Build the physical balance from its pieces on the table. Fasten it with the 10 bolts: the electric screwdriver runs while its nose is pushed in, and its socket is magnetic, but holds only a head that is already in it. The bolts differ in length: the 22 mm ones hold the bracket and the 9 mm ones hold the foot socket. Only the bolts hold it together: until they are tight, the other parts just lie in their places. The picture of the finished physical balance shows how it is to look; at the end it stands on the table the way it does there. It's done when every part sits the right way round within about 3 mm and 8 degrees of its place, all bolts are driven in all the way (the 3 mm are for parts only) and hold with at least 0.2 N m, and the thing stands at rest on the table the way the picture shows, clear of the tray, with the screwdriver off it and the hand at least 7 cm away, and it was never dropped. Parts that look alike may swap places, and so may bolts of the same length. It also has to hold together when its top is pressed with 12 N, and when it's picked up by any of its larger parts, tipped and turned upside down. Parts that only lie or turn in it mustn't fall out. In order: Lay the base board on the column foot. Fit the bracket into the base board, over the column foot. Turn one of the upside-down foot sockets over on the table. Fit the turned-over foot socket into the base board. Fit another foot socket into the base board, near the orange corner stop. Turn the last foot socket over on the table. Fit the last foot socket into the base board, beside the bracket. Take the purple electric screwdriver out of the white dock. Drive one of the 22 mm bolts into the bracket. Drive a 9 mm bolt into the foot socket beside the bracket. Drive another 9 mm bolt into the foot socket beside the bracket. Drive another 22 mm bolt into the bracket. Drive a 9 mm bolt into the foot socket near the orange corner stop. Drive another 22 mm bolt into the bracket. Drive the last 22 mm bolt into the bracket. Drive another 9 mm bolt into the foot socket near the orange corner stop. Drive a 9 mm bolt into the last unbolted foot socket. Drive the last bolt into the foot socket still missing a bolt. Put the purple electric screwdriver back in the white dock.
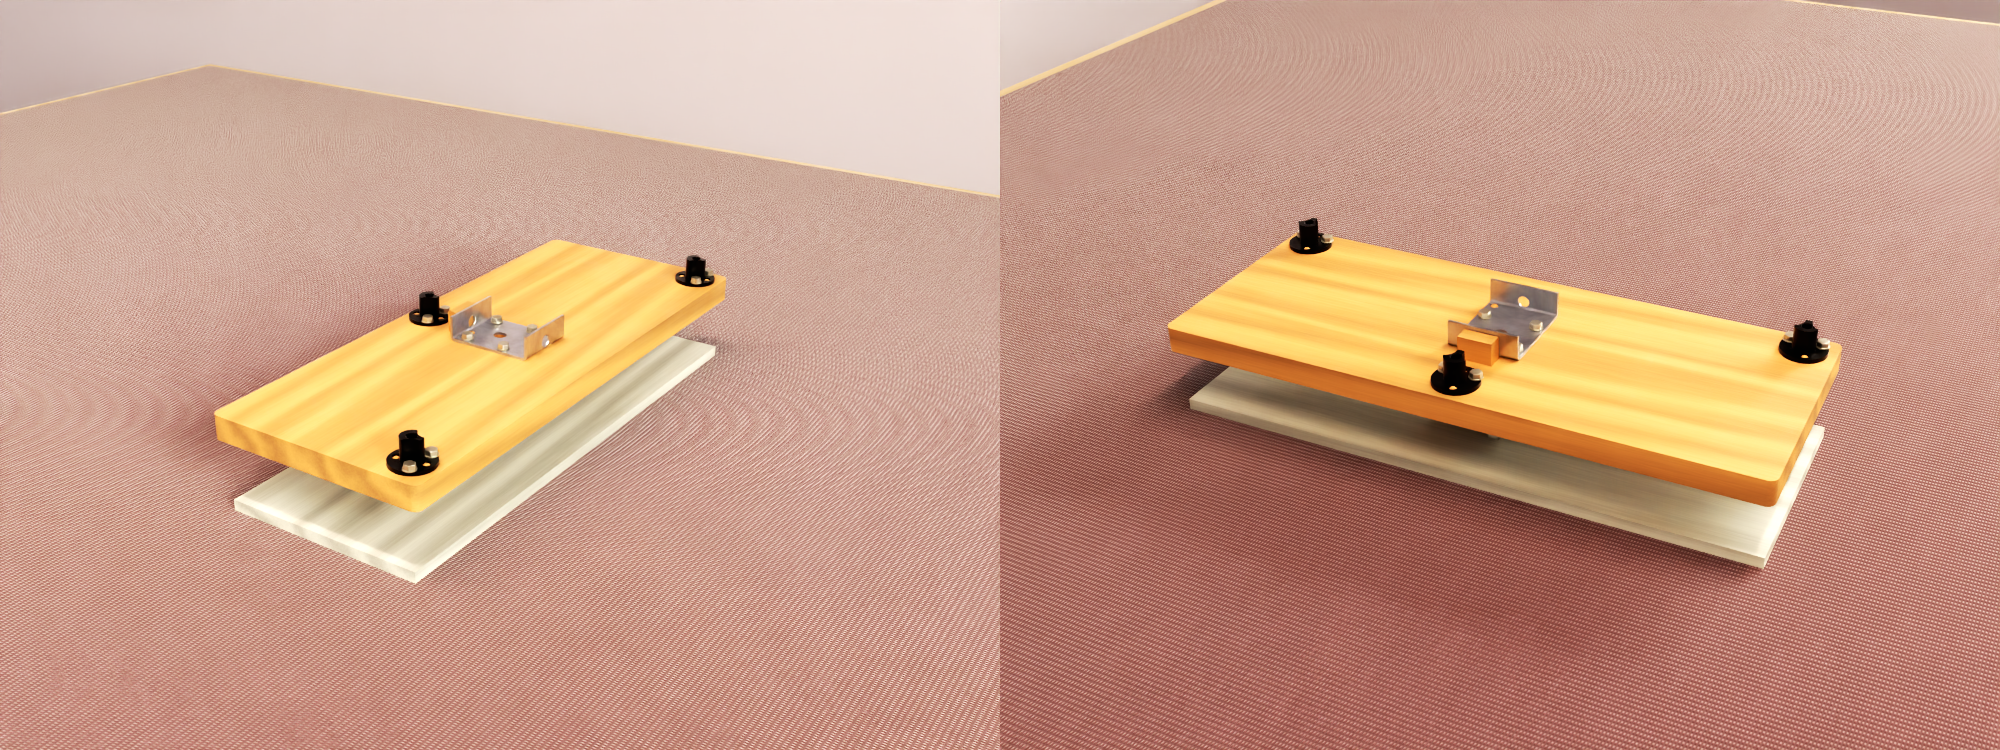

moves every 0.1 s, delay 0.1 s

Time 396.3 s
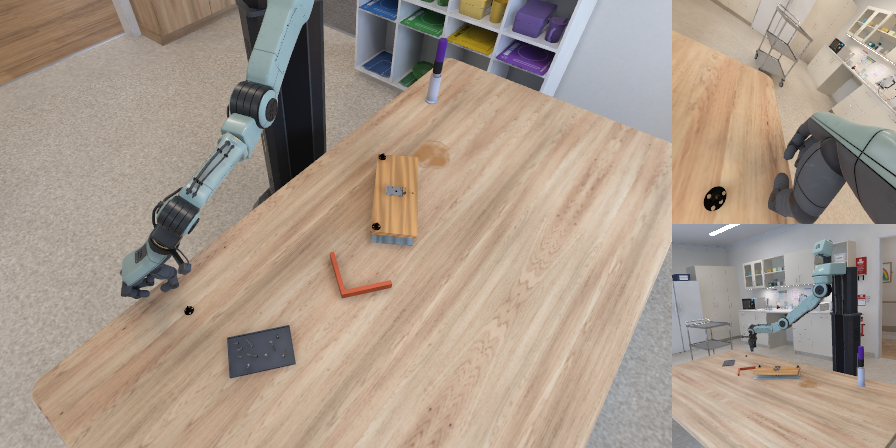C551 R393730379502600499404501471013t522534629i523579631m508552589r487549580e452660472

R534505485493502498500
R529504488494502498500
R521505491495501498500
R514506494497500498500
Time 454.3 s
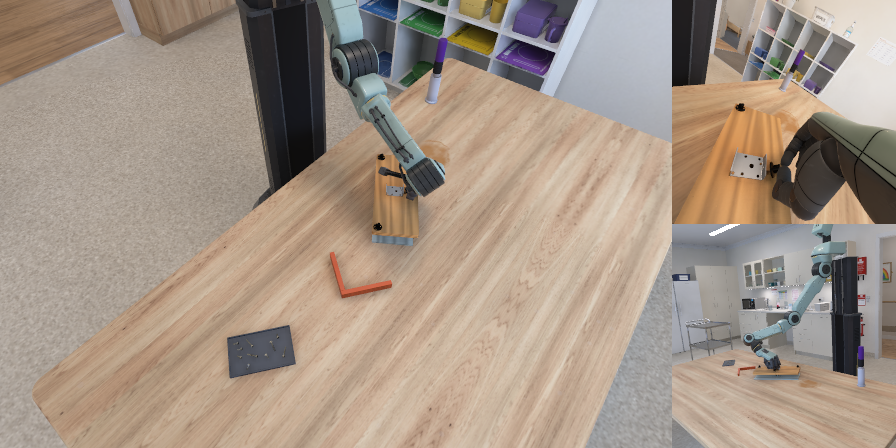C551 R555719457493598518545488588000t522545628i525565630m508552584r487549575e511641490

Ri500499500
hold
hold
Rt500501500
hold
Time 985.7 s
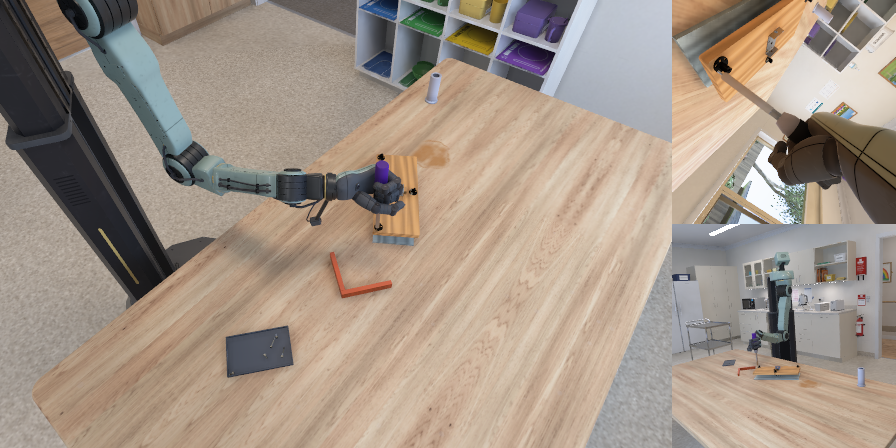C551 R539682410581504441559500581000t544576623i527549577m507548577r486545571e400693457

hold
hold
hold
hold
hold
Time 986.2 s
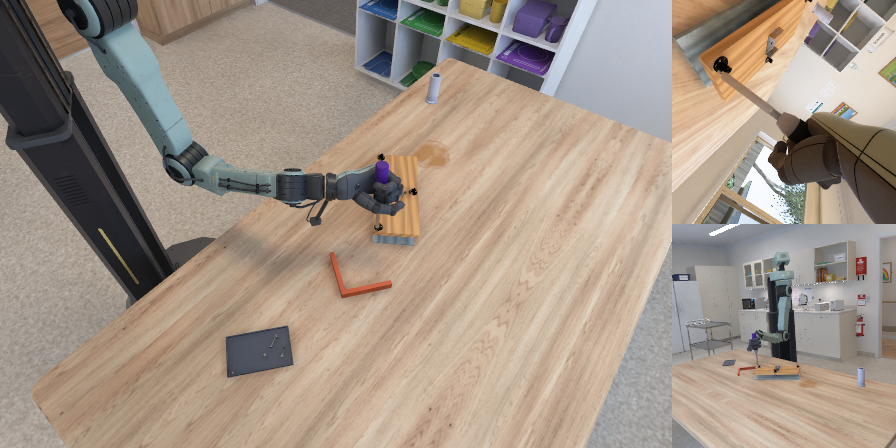C551 R539682410581504441559500581000t544576623i527549577m507548577r486545571e400693457

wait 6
Rm500509496r501502498
hold
Ri501507493
hold
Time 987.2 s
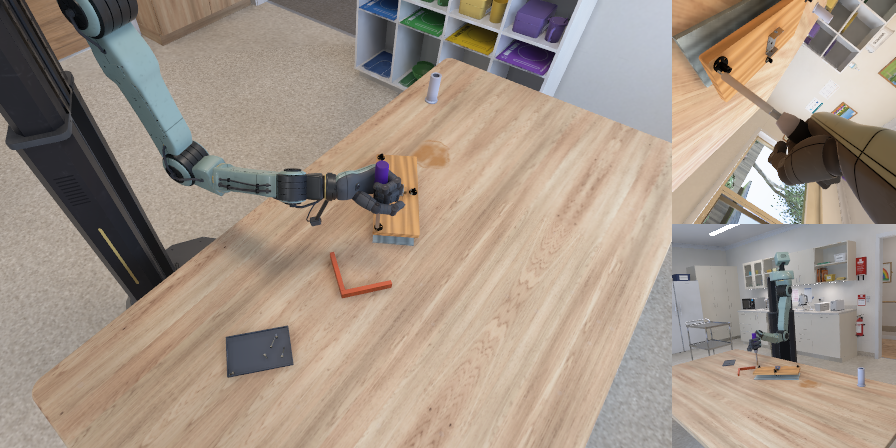C551 R539682410581504441559500581000t544576623i527549577m507548577r487545571e400693457

hold
Rr499501497
hold
hold
Rm500508495
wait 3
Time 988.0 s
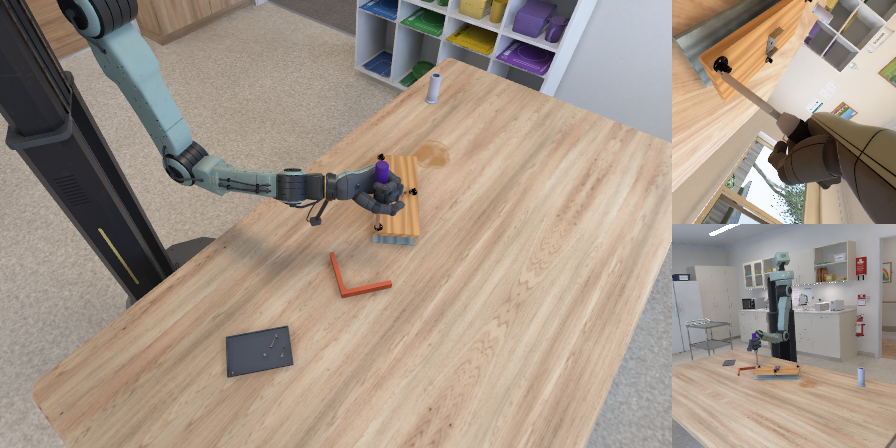C551 R539682410581504441559500581000t544576623i527549577m507548577r487545571e400693457

hold
hold
hold
hold
hold
hold
Rr500502498
hold
hold
hold
Rm499508496
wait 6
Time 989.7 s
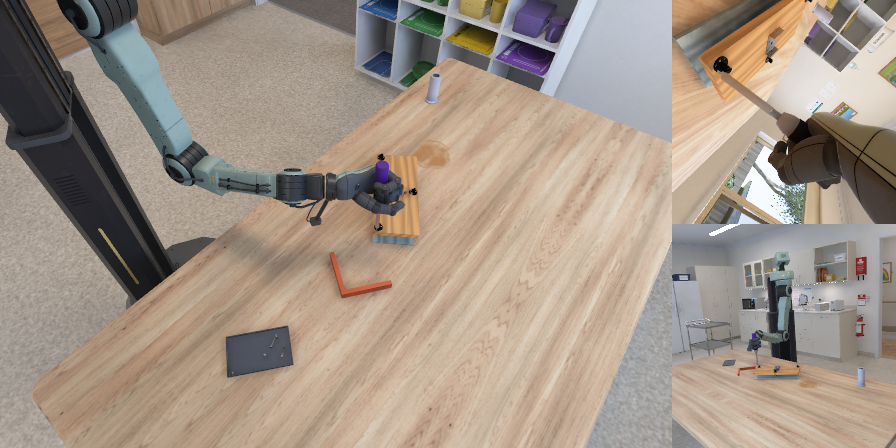C551 R539682410581504441559500581000t544576623i527549577m507548577r487545571e400693457

Rr500501497
Rm500508495
hold
Ri500508493
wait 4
Rm500508496
hold
hold
hold
Ri501507493
hold
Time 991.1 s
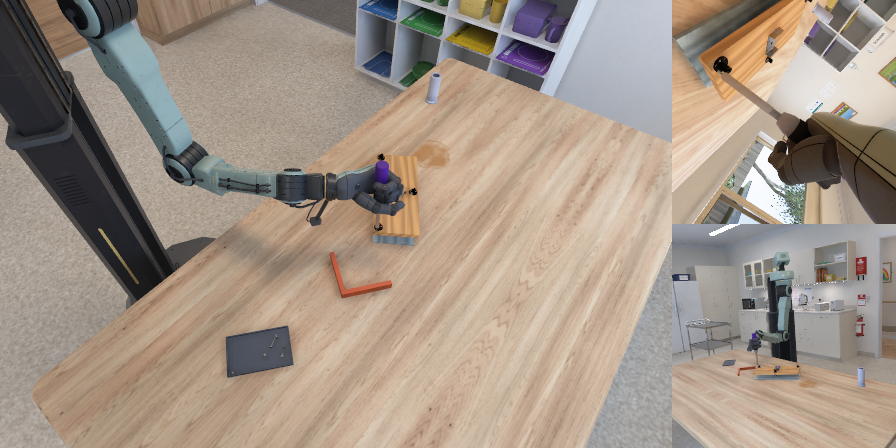C551 R539682410581504441559500581000t544576623i527549578m507548577r487545571e400693457

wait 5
Rr500502497
hold
hold
hold
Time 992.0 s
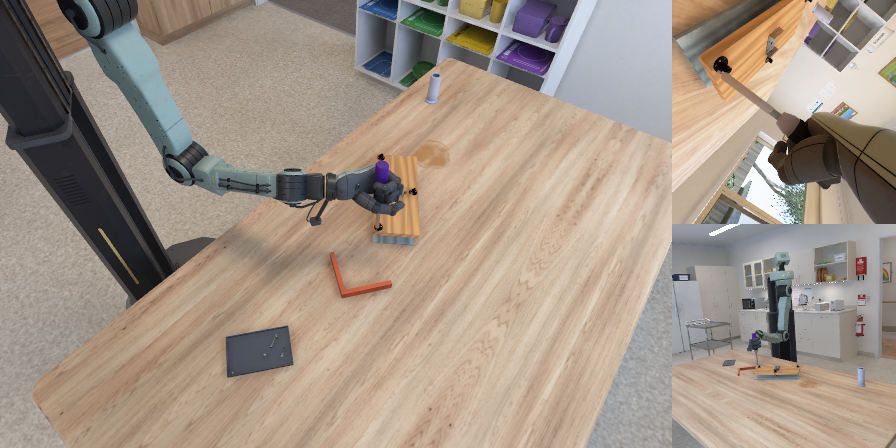C551 R539682410581504441559500581000t544576623i527549578m507548577r487545571e400693457

hold
Rm501508495
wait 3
R499500501m500508496
R499501503
R499501504m499508496
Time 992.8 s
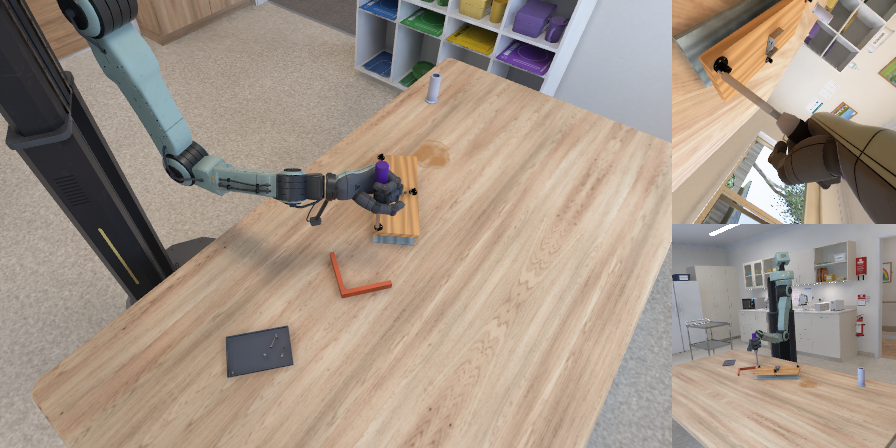C551 R539682410581504441559500581000t544576623i527549578m508548577r487545571e400693458

hold
hold
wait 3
R500501500
R500504500m500508495
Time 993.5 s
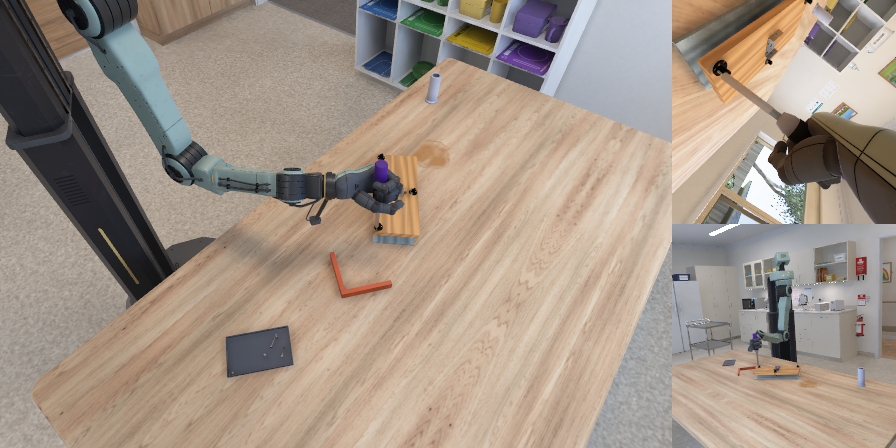C551 R539683411581504441559500581000t544576623i527549578m507548577r487545571e400693458

R500505500e500506500
R499503500
hold
R500499500
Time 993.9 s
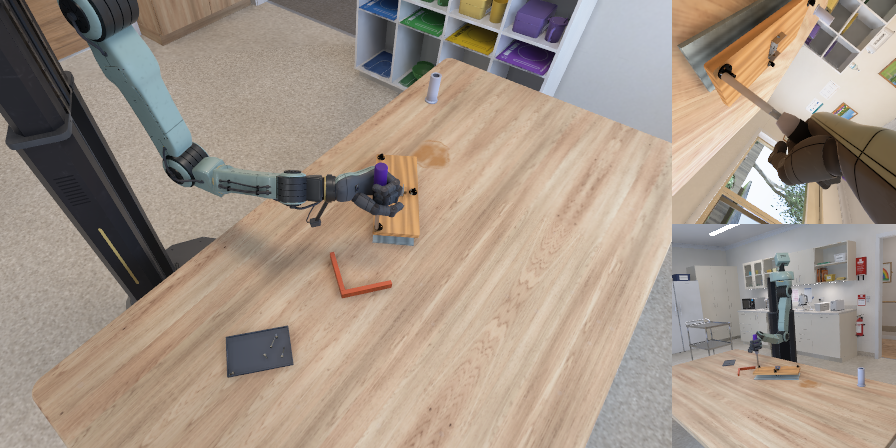C551 R539684411581504441559500581000t544576623i527549577m507548577r487545571e400695458

hold
hold
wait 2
R499499499
hold
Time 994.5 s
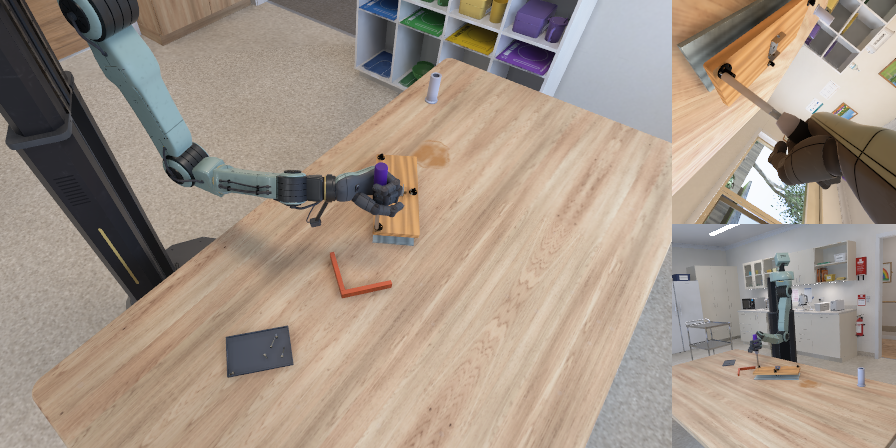C551 R539685411581504441559500581000t544576623i527549577m507548577r487545571e400695458

R499500499
R499502500
hold
hold
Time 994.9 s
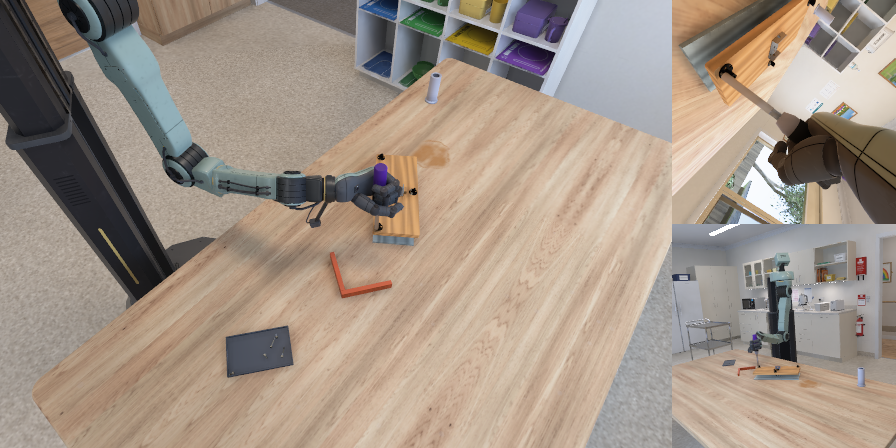C551 R539685410581504441559500581000t544576623i527549577m507548577r487545571e399695458

hold
Rr499502498
hold
R501500501
R502499503m500508496
hold
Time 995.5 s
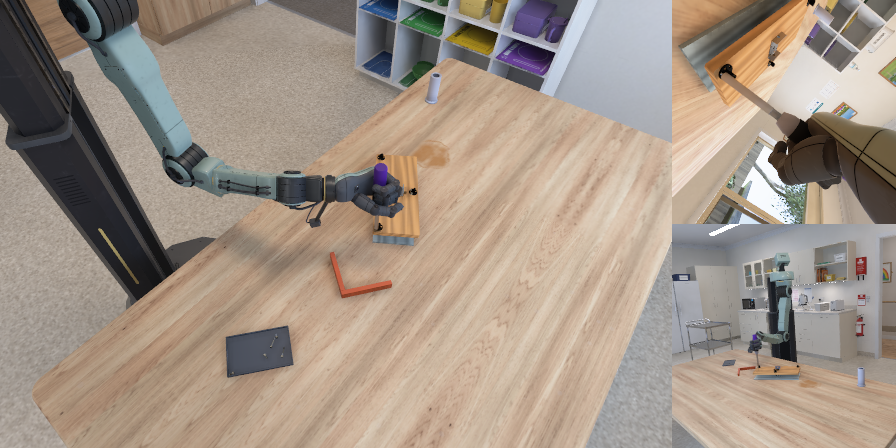C551 R539685411581505441559500581000t544576623i527549577m507548577r486545571e400695458

R497499500
R498499498
R503499499r500501497
R503500500
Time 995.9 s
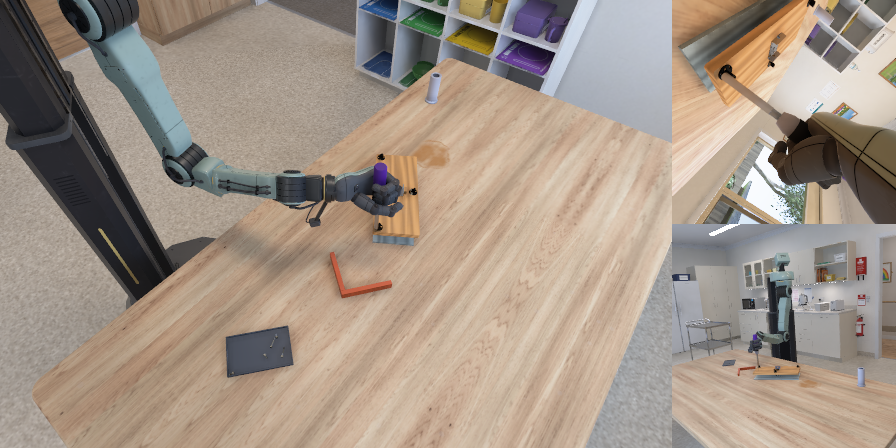C551 R539685411581504441559500581000t544576623i527549578m507548577r486545571e400695458

R498500502
Rr501501497
R499500500500500500500
R501500499
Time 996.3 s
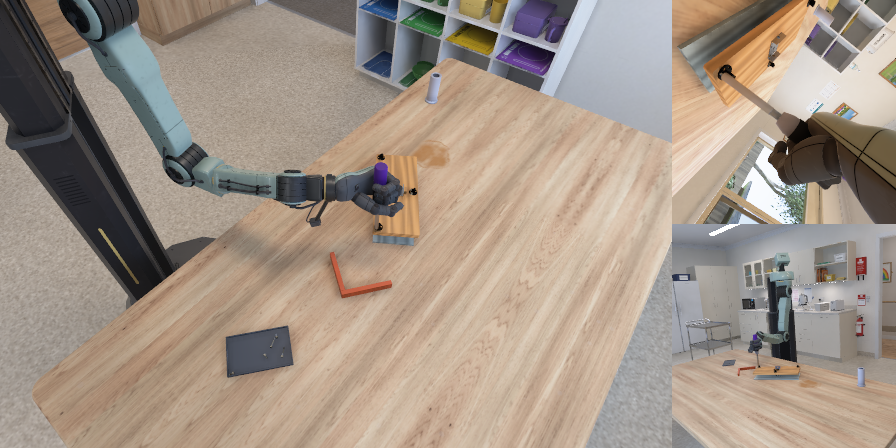C551 R539685411581504441559500581000t544576623i527549578m507548577r487545571e400695458

hold
hold
hold
hold
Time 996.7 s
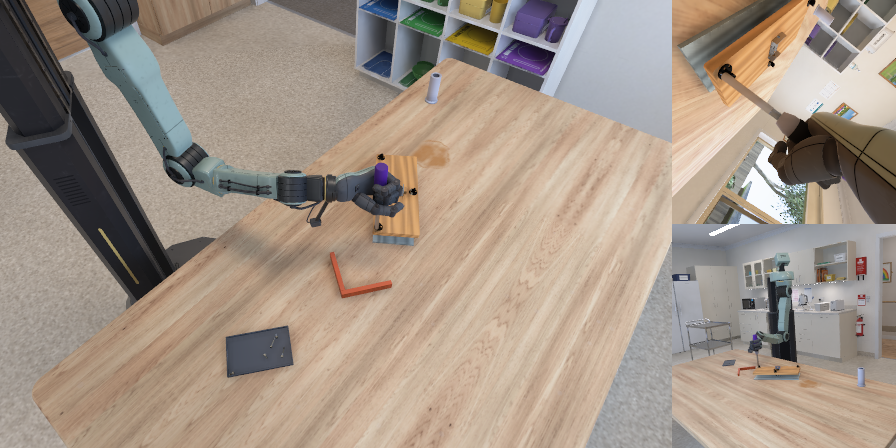C551 R539685411581504441559500581000t544576623i527549578m507548577r487545571e400695458

R500500500
R501500499
R502499498r499502497
R500499501
R498499503
R497499500m499508495
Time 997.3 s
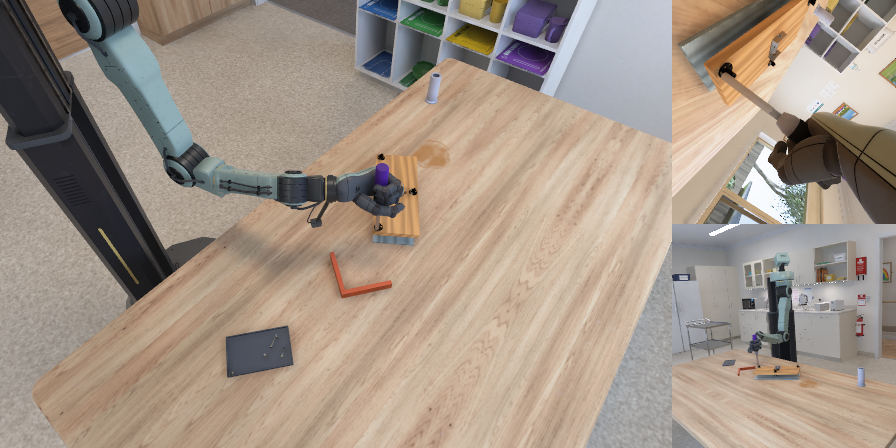C551 R539685411581504441559501581000t544576623i527549578m507548577r486545571e400695458

R499499497
R501499499
R502500503
R499500502r500502497
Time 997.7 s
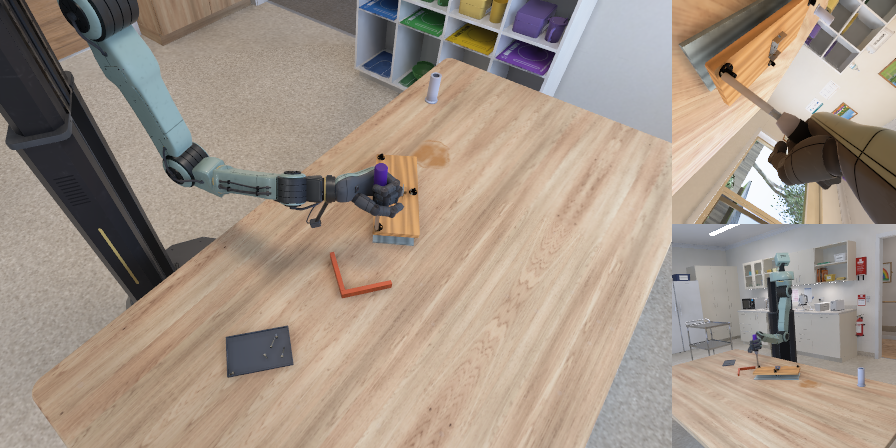C551 R539685411581504441559500581000t544576623i527549577m507548577r486545571e400695458

R496500499
R499500498
R503500498m500508495
R502500501
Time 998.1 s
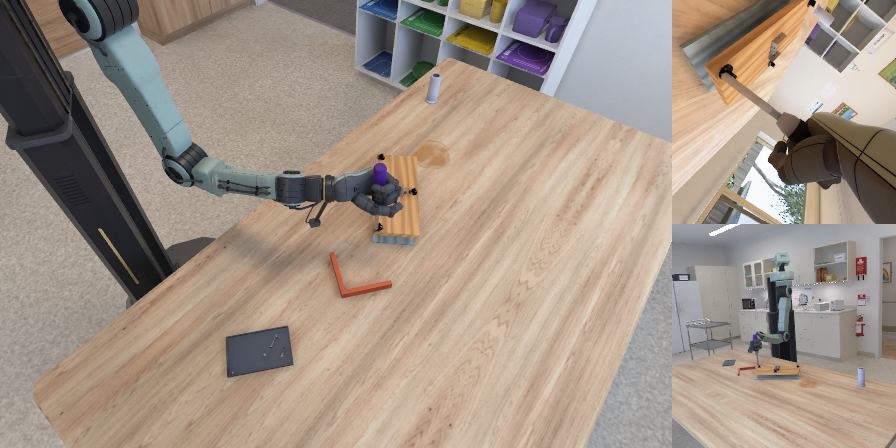C551 R539685411581504441559500581000t544576623i527549577m506548577r486545571e400695458

R499500503
hold
R499500500
R499500499500500500500m500508496
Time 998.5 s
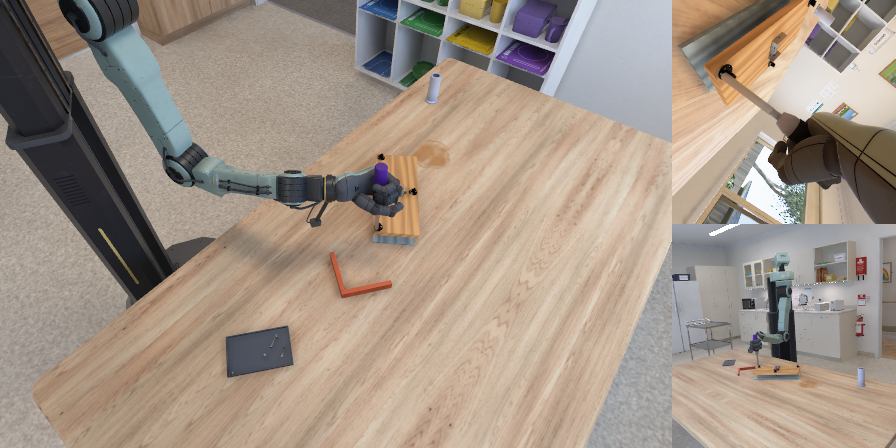C551 R539685411581504441559501581000t544576623i527549577m507548577r486545571e400695458

Rr501502498
hold
R500500500
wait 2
R500501500
R500502500499499500500m501508496r499501497
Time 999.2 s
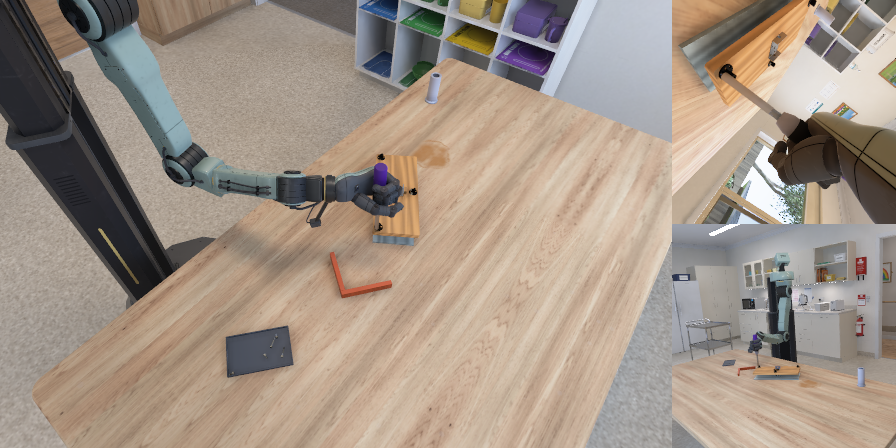C551 R539685411581504441559500581000t544576623i527549578m507548577r487545571e400695458

R500503500
R500504499499500499500
hold
R500503500
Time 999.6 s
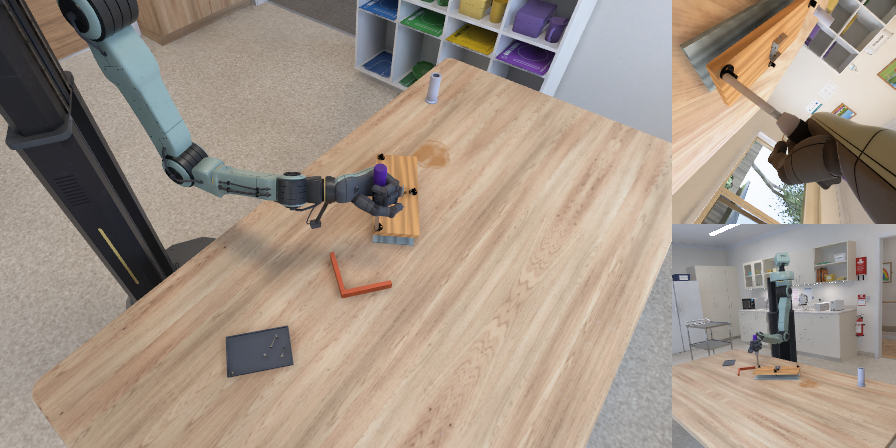C551 R539685411581503442558500581000t544576623i527549578m508548577r486545571e399695458

R501503500498500500500i501507492m500508495
hold
Rm499508495
hold
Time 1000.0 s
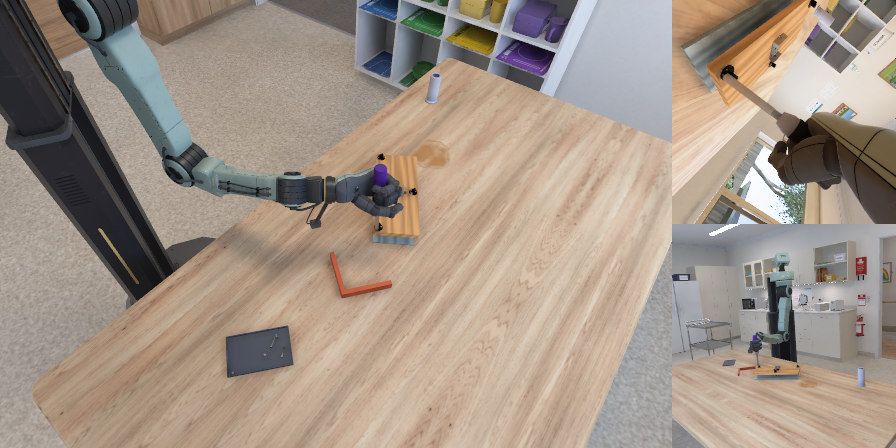C551 R539686411581504442559500581000t544576623i527549577m507548577r486545570e400695458

Rr500502498
Ri501507493
hold
R500503499
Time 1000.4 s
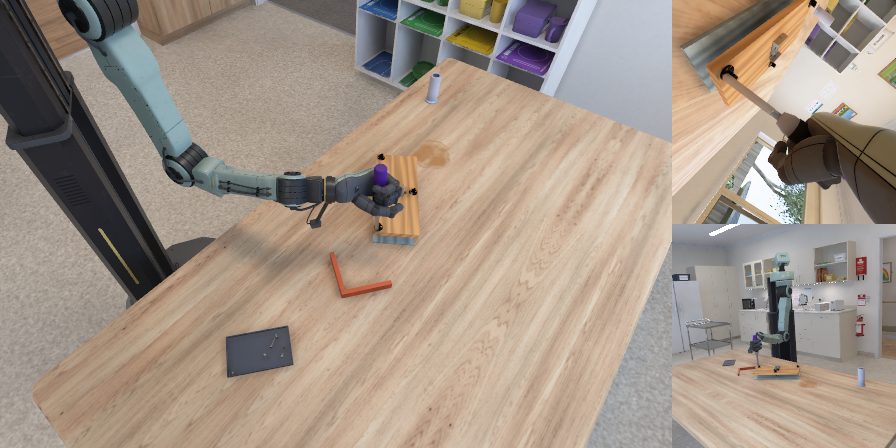C551 R539686411581504441559500581000t544576623i527549577m507548577r487545571e400695458

hold
R500503500m500509496
hold
R500503500
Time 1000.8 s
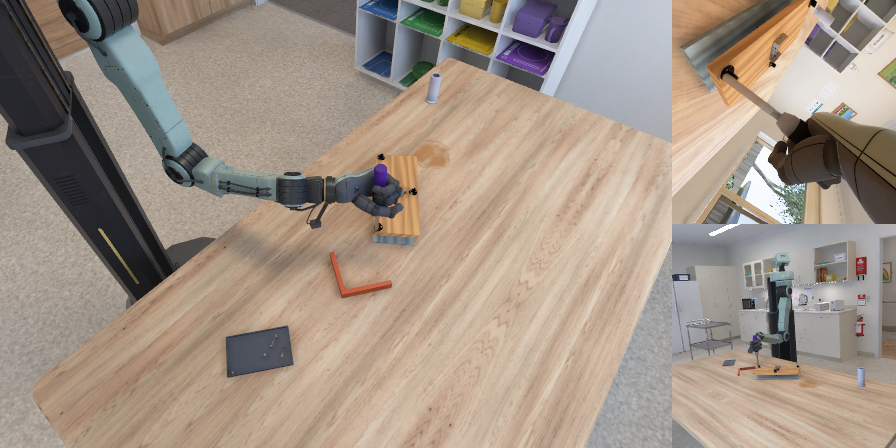C551 R539686411581504441559500581000t544576623i527549577m507548577r487545571e400695458

hold
hold
R500504499
hold
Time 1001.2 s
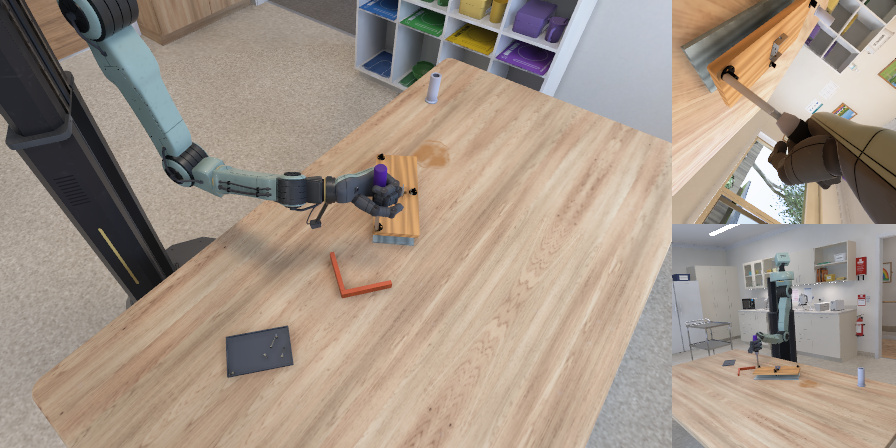C551 R539686411581504441559500581000t544576623i527549577m507548577r487545571e400695458

hold
R500503500
hold
Rm500508495r501502497
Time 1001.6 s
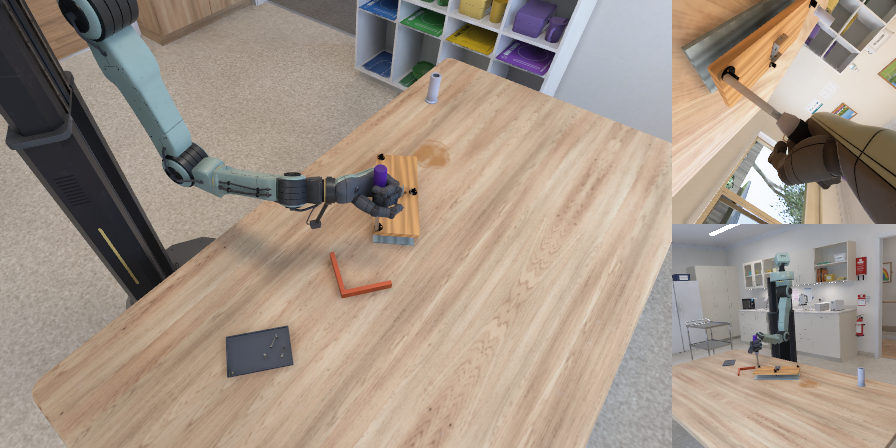C551 R539686411581504441559500581000t544576623i527549577m507548577r487545571e399695458

hold
R501504500
hold
Ri500507493
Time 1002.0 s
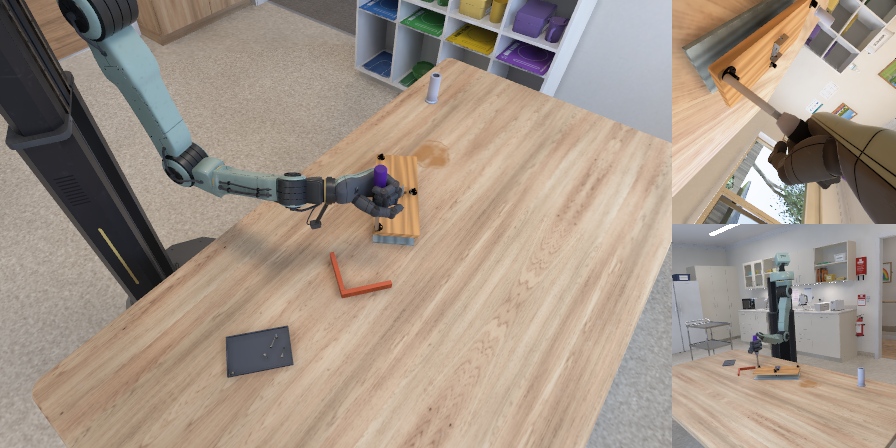C551 R539686411581504441559500581000t544576623i527549577m507548577r487545571e400695458

R500503500r499502497
hold
hold
hold
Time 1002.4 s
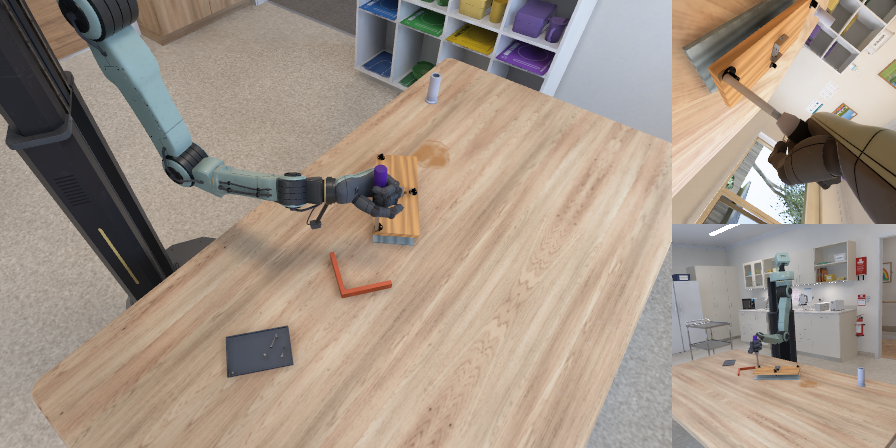C551 R539686411581504441559500581000t544576623i527549577m507548577r487545571e400695458

hold
hold
hold
hold
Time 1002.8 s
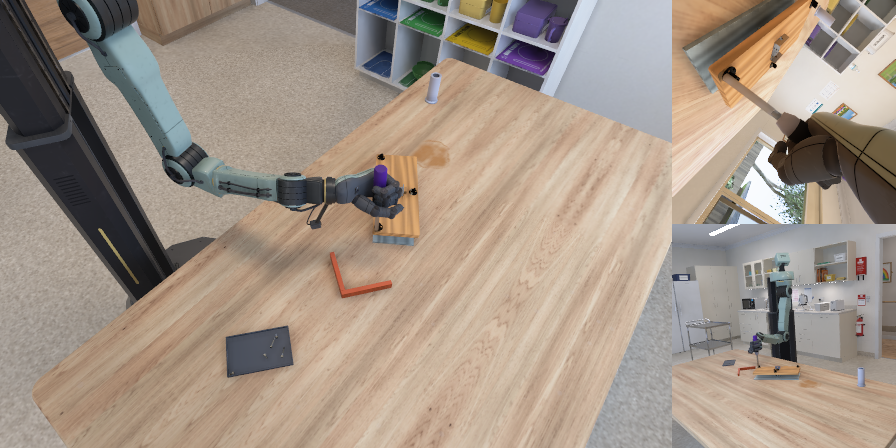C551 R539686411581504441559500581000t544576623i527549577m507548577r487545571e400695458

Ri501507493r500502498
hold
R499503499
Rr500502497
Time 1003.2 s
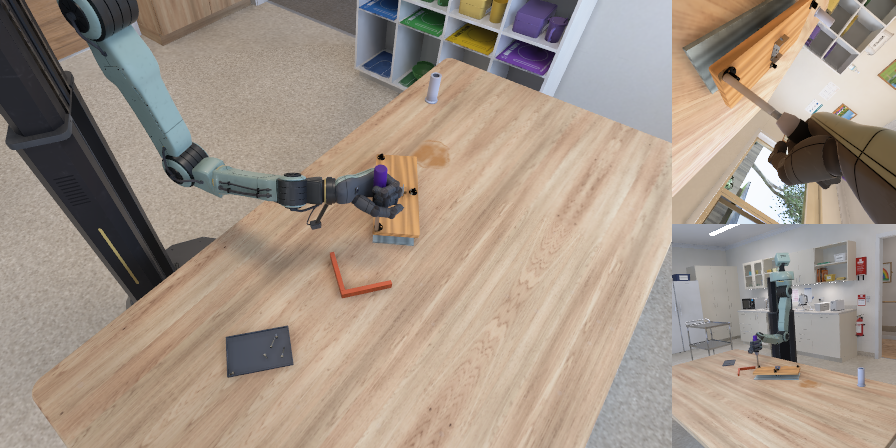C551 R539686411581504442558500581000t544576623i527549578m507548577r487545571e399695458

hold
hold
hold
hold
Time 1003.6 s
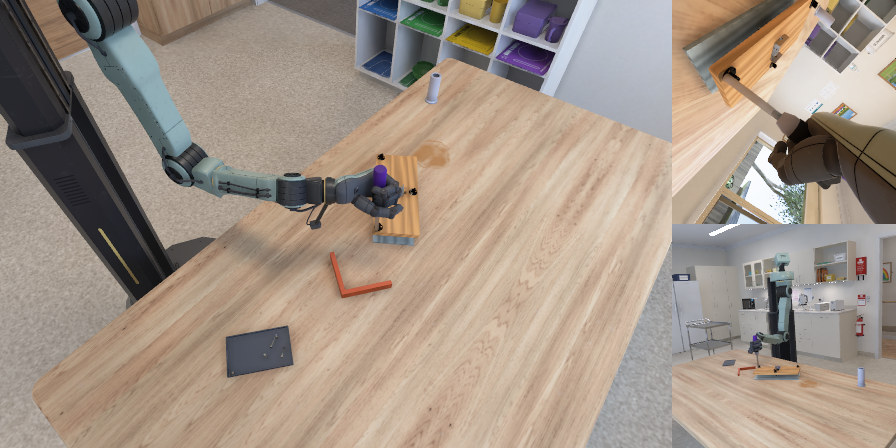C551 R539686411581503441559500581000t544576623i527549578m507548577r487545571e399695458

hold
Ri501507492
hold
hold
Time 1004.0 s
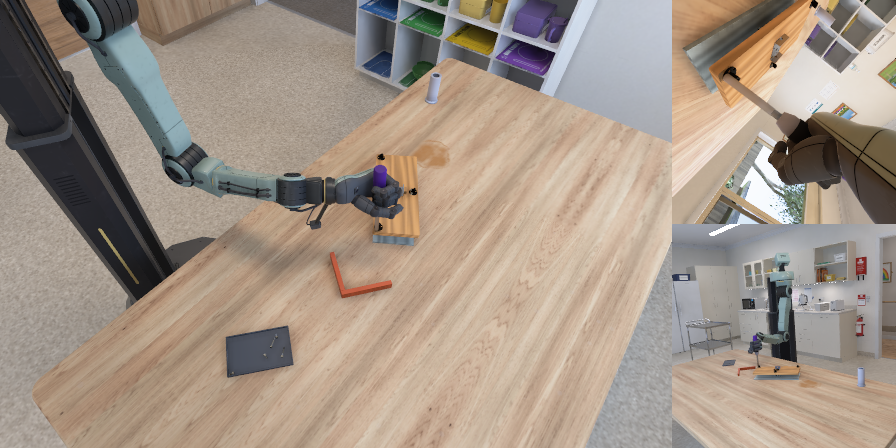C551 R539686411581503441559500581000t544576623i527549578m507548577r487545571e399695458

hold
hold
hold
hold
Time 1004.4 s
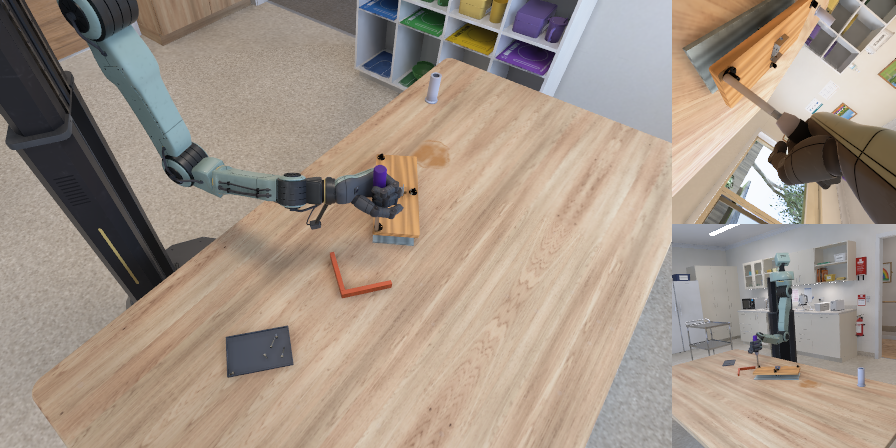C551 R539686411581503441559500581000t544576623i527549577m507548577r487545571e399695458

hold
hold
hold
hold
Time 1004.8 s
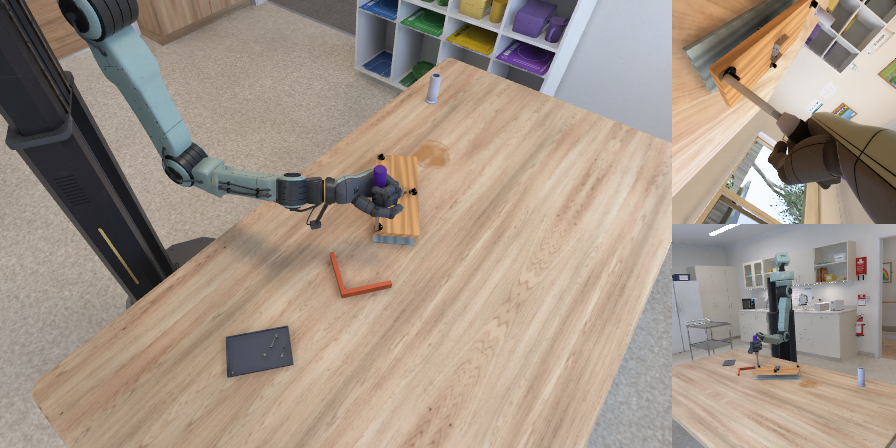C551 R539686411581503441559500581000t544576623i527549577m507548577r487545571e399695458

hold
hold
hold
hold
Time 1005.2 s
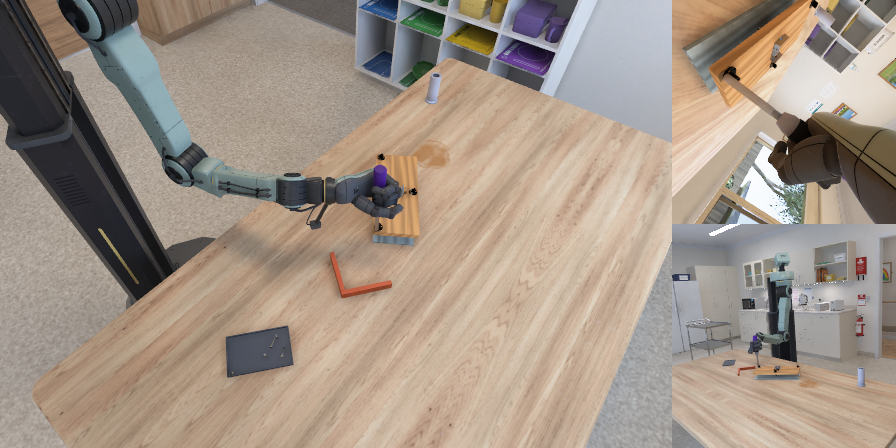C551 R539686411581503441559500581000t544576623i527549577m507548577r487545571e399695458

hold
hold
hold
hold
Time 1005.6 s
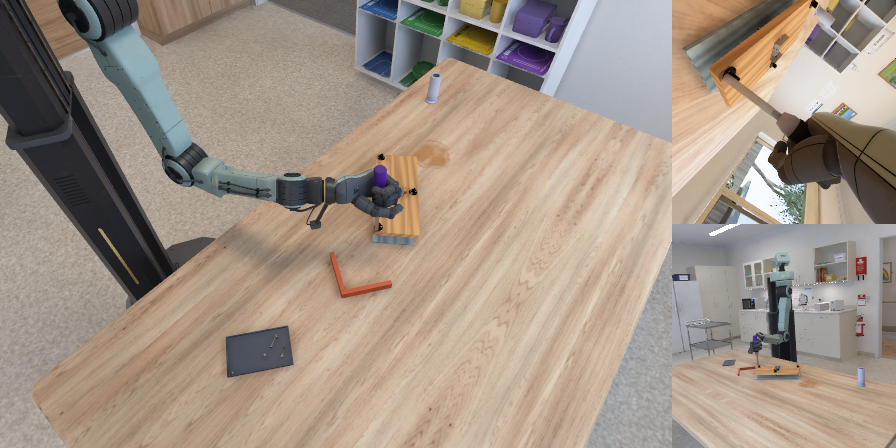C551 R539686411581503441559500581000t544576623i527549577m507548577r487545571e399695458

hold
hold
hold
hold
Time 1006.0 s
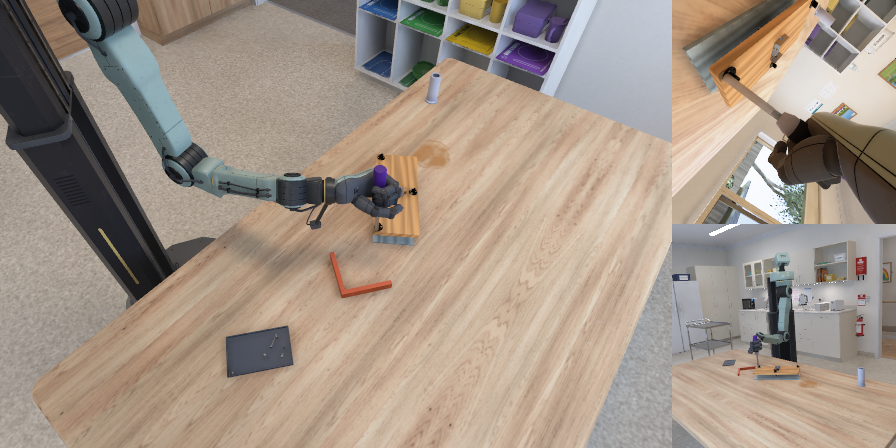C551 R539686411581503441559500581000t544576623i527549577m507548577r487545571e399695458

hold
hold
hold
hold
